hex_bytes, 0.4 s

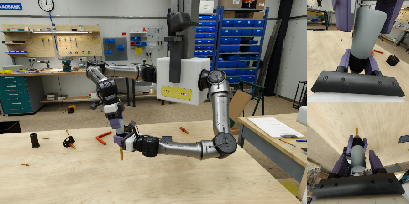R -170 357 763, 20 98 -1, 7 0 100, 56. L -168 434 766, -88 0 48, 48 0 88, 37. Base. Camera 689, 0 32 95, 100 1 0

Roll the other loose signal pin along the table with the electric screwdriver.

7DD7FE75B80080080066E800800800800800800FFF800800800
